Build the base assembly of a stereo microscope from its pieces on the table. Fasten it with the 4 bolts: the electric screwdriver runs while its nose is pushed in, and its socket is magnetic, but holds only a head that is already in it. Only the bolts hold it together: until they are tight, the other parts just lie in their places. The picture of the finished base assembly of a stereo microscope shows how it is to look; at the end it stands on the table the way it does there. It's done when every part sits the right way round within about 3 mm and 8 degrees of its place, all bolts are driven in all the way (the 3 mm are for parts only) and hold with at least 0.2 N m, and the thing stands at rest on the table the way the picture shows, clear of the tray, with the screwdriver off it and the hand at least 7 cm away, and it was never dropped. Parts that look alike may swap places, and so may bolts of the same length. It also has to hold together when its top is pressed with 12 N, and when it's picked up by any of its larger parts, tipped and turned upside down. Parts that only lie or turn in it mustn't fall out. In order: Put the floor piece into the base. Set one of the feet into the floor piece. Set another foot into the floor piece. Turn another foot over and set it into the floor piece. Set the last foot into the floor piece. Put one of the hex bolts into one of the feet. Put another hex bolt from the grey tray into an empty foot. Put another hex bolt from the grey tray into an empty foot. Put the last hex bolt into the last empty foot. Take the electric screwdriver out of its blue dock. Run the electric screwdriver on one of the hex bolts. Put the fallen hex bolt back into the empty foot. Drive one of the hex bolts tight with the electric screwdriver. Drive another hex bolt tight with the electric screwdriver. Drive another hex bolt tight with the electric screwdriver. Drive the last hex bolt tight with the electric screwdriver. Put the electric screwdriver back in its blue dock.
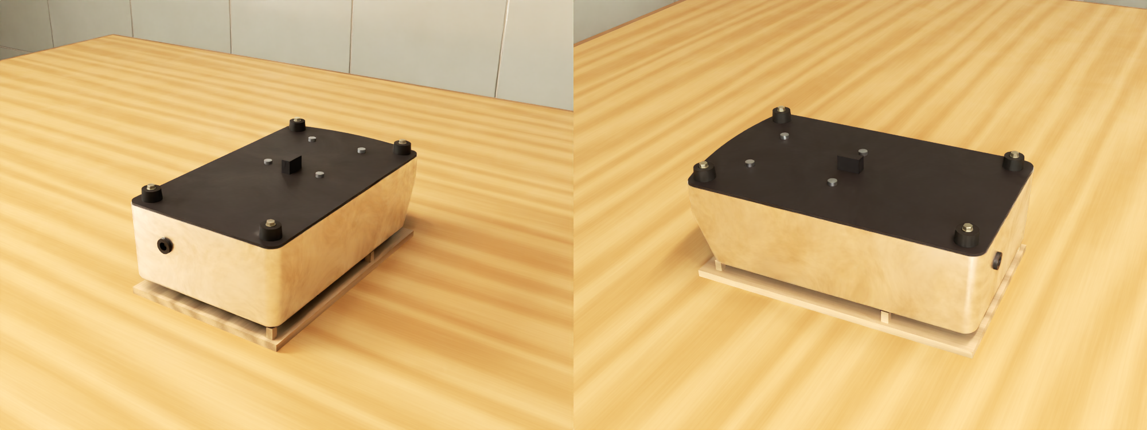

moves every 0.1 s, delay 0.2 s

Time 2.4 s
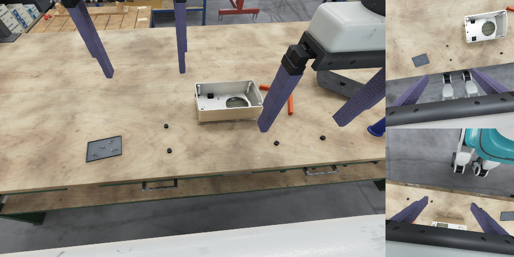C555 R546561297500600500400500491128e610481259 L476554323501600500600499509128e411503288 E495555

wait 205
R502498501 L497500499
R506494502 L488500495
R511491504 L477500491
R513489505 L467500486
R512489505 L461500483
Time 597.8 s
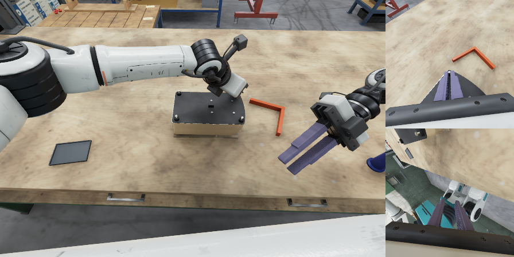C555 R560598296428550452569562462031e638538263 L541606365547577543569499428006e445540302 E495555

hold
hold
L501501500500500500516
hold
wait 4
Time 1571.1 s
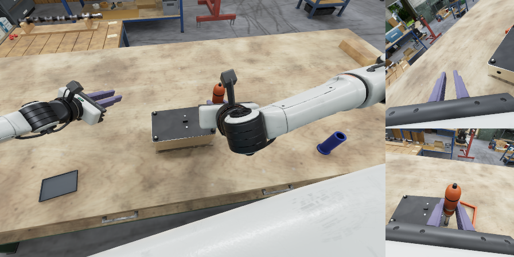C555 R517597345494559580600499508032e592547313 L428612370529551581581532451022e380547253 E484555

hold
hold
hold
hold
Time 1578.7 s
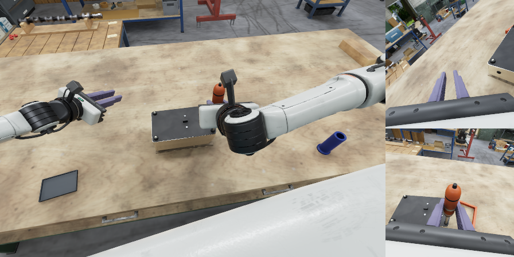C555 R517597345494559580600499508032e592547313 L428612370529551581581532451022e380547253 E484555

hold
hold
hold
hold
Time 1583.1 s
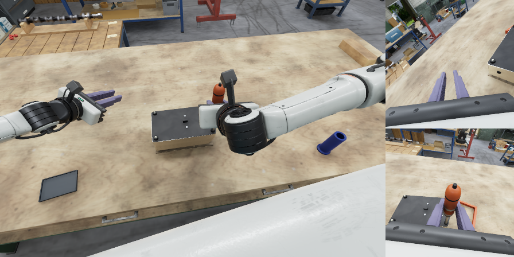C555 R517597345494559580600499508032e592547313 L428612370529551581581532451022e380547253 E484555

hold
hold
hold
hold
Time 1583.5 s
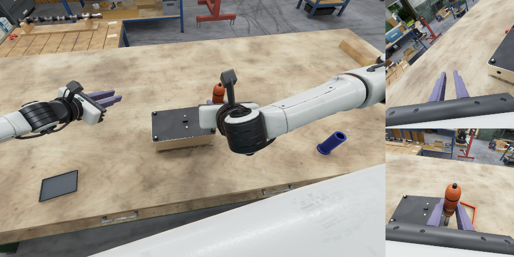C555 R517597345494559580600499508032e592547313 L428612370529551581581532451022e380547253 E484555

hold
hold
hold
hold
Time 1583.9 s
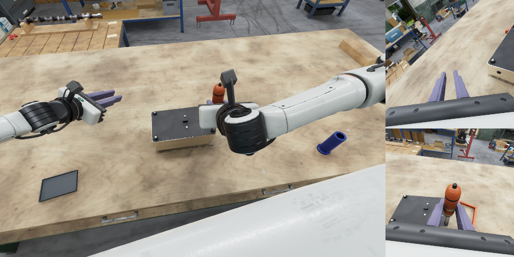C555 R517597345494559580600499508032e592547313 L428612370529551581581532451022e380547253 E484555

hold
hold
hold
hold
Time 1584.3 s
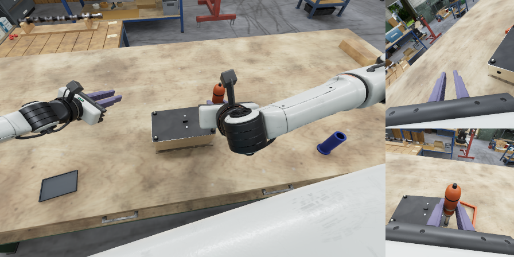C555 R517597345494559580600499508032e592547313 L428612370529551581581532451022e380547253 E484555

hold
hold
hold
hold
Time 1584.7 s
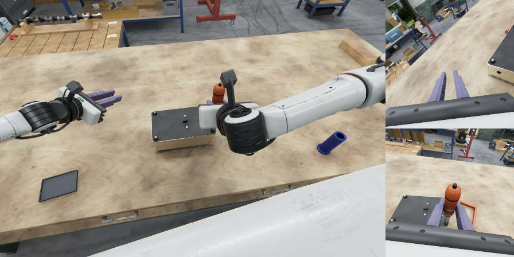C555 R517597345494559580600499508032e592547313 L428612370529551581581532451022e380547253 E484555

hold
hold
hold
hold
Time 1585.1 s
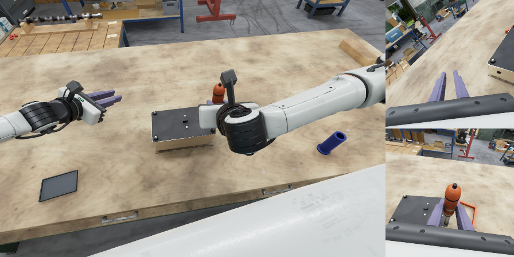C555 R517597345494559580600499508032e592547313 L428612370529551581581532451022e380547253 E484555

hold
hold
hold
hold
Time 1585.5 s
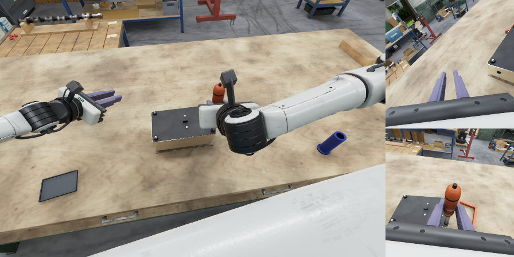C555 R517597345494559580600499508032e592547313 L428612370529551581581532451022e380547253 E484555

hold
hold
hold
hold
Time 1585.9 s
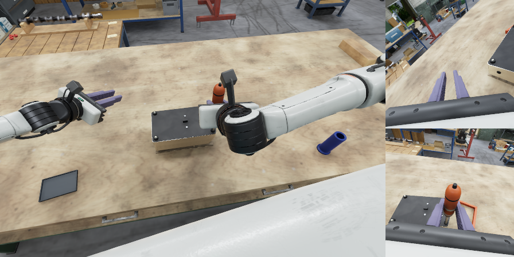C555 R517597345494559580600499508032e592547313 L428612370529551581581532451022e380547253 E484555

hold
hold
hold
hold
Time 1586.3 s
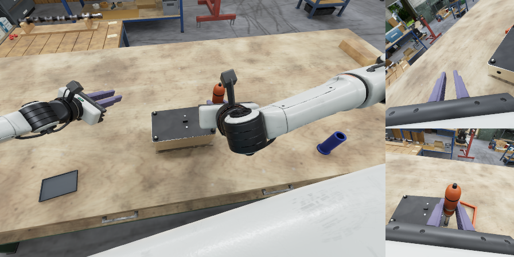C555 R517597345494559580600499508032e592547313 L428612370529551581581532451022e380547253 E484555

hold
hold
hold
hold
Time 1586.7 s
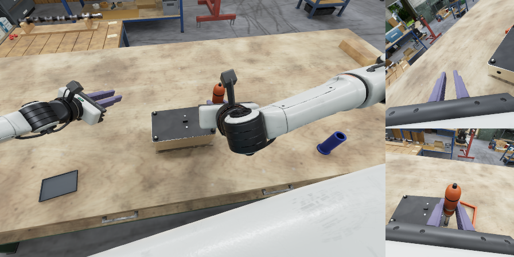C555 R517597345494559580600499508032e592547313 L428612370529551581581532451022e380547253 E484555

hold
hold
hold
hold
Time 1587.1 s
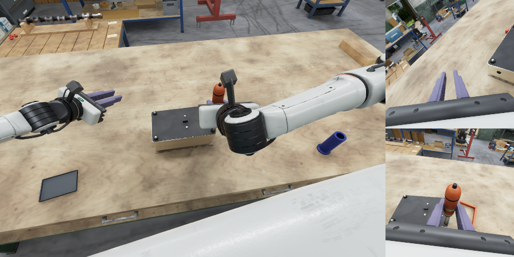C555 R517597345494559580600499508032e592547313 L428612370529551581581532451022e380547253 E484555

hold
hold
hold
hold
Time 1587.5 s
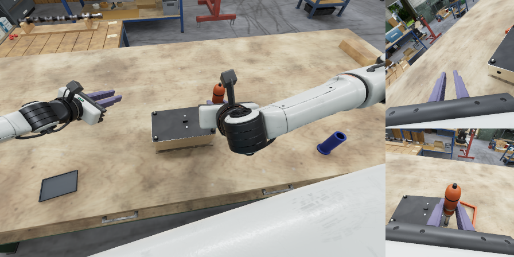C555 R517597345494559580600499508032e592547313 L428612370529551581581532451022e380547253 E484555

hold
hold
hold
hold
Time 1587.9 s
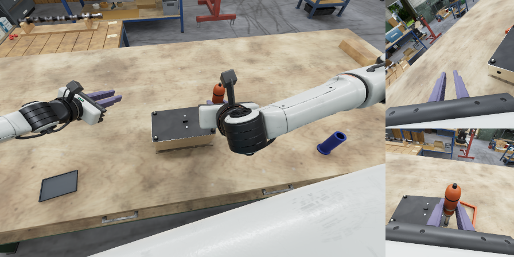C555 R517597345494559580600499508032e592547313 L428612370529551581581532451022e380547253 E484555

hold
hold
hold
hold
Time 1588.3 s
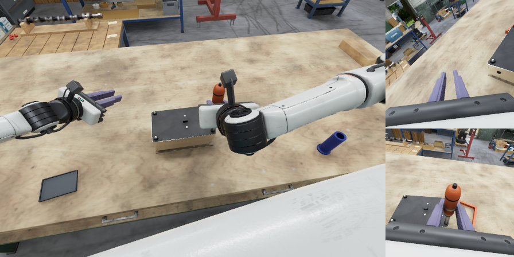C555 R517597345494559580600499508032e592547313 L428612370529551581581532451022e380547253 E484555

hold
hold
hold
hold
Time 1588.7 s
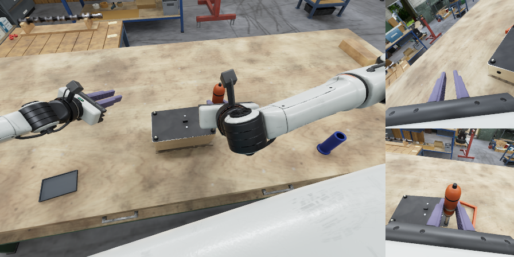C555 R517597345494559580600499508032e592547313 L428612370529551581581532451022e380547253 E484555

hold
hold
hold
hold
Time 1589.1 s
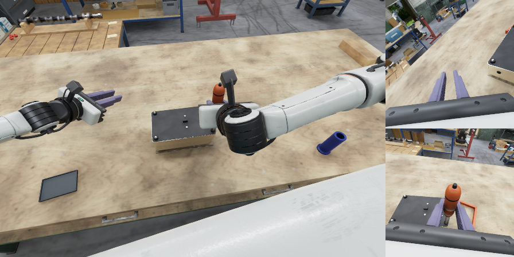C555 R517597345494559580600499508032e592547313 L428612370529551581581532451022e380547253 E484555

hold
hold
hold
hold
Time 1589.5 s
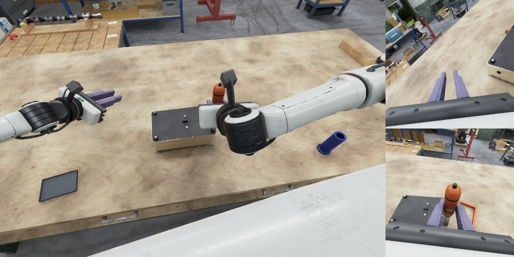C555 R517597345494559580600499508032e592547313 L428612370529551581581532451022e380547253 E484555

hold
hold
hold
hold
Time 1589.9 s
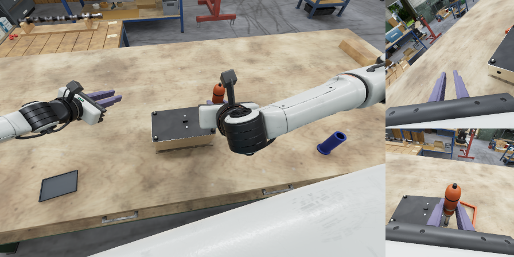C555 R517597345494559580600499508032e592547313 L428612370529551581581532451022e380547253 E484555

hold
hold
hold
hold
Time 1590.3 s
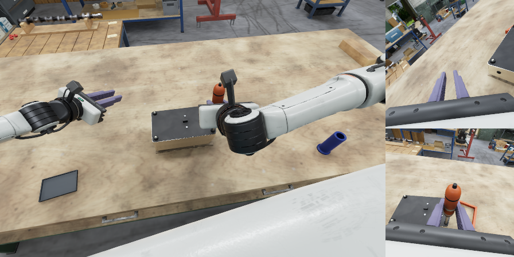C555 R517597345494559580600499508032e592547313 L428612370529551581581532451022e380547253 E484555

hold
hold
hold
hold
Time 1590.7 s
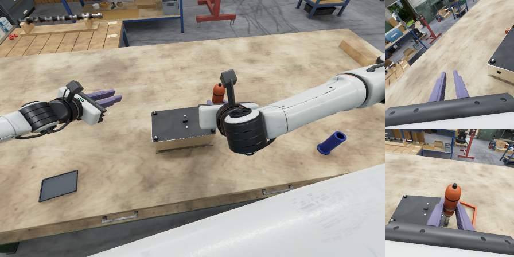C555 R517597345494559580600499508032e592547313 L428612370529551581581532451022e380547253 E484555

hold
hold
hold
hold
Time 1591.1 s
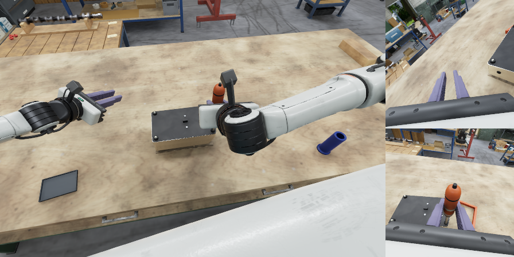C555 R517597345494559580600499508032e592547313 L428612370529551581581532451022e380547253 E484555

hold
hold
hold
hold
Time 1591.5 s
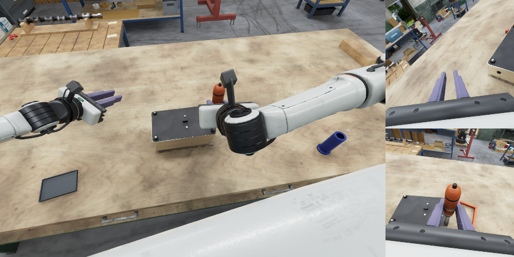C555 R517597345494559580600499508032e592547313 L428612370529551581581532451022e380547253 E484555

hold
R500502500
R500498500
R499494500
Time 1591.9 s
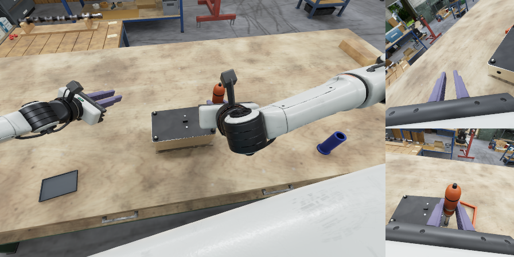C555 R517596345494559580600499508032e592547313 L428612370529551581581532451022e380547253 E484555

R499489500
R499483500e500489502
R500481499
R508483499498503502500
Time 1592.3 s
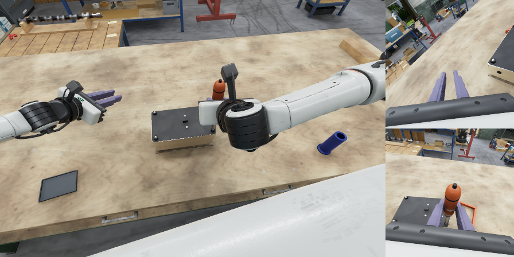C555 R516593345494560580600500508032e592545313 L428612370529551581581532450022e380547252 E484555

R521487498493509504500
R535493497489515506500
R546499495487520507500
R552502493486523507500e531490480
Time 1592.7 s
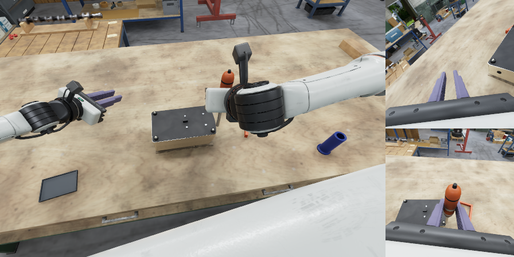C555 R523587344498566575600504499032e596541312 L428613370529551581581532450022e380547253 E484555

R553503493487525505500
R553502493488527504500
R554501493489528503500e521492480
R555502493490528501500
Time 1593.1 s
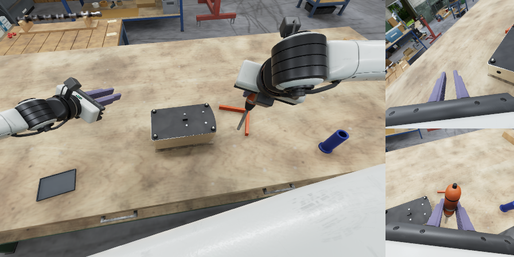C555 R549590338515580558592510463032e613540299 L431615366529551581581532450022e383551249 E484555

R555502493491528499500
R554502492493528497500
R553500492494529495500
R553500492495529494500
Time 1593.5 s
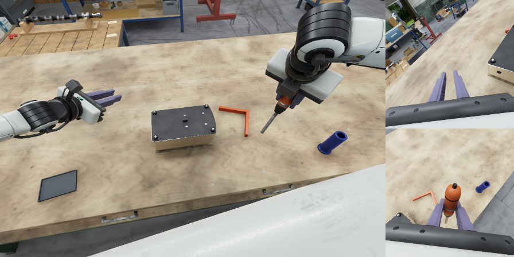C555 R569588339534588534568503426032e618534295 L428612370529551581581532450022e380547253 E484555

R552500493497528492500e506492491
R552499493499527490500e505483494
R550498493500526489500e503478496
R550497493500525488500e501480498
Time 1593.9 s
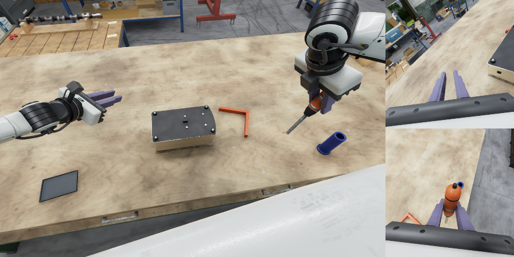C555 R593589336552585510530493405032e622534290 L428613370529551581581532450022e380547253 E484555

R551496493501525486500e498481500
R551497493502524484500e496484502
R548495494503522483500e495488504
R539500496503517485500
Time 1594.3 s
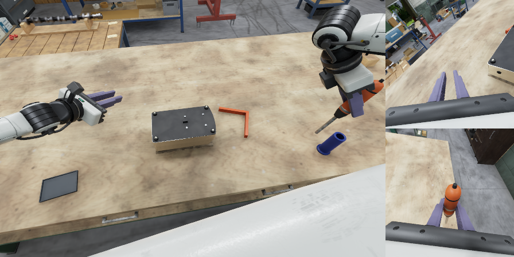C555 R616589332567573486489492401032e622526289 L428614370529551581581532450022e380548253 E484555

R527512497502511489500e495499508
R515521498501505494500
R506526500501501497500
R501528500e496512506
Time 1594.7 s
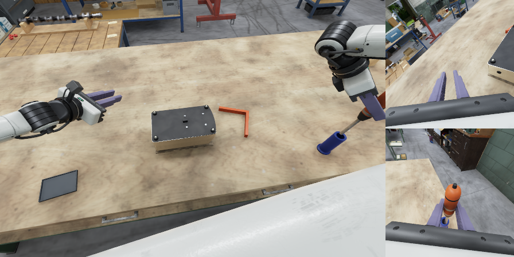C555 R631592330574561472465499406032e620523291 L428612370529551581581532451022e380547253 E484555

R499528501
R499527500
R499526500e496512506
R500523500
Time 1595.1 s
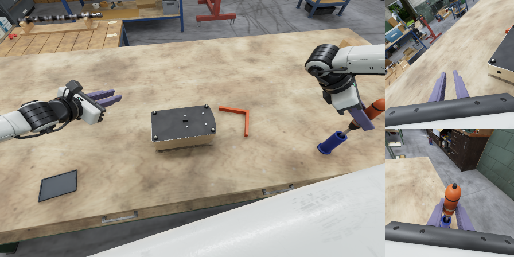C555 R632604331575559472465500406032e618526294 L428612370529551581581532451022e380547253 E484555

R500516500
R499508500
R499504500
hold
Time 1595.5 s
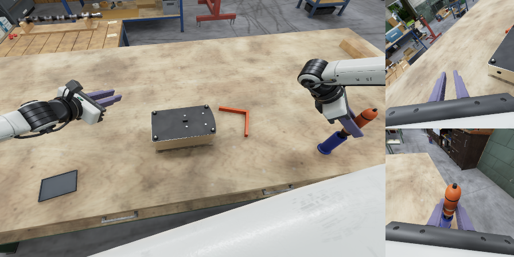C555 R632613330575560472465500406032e616531297 L428612370529551581581532451022e380547253 E484555

hold
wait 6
R499501500
R499503500
R500503500
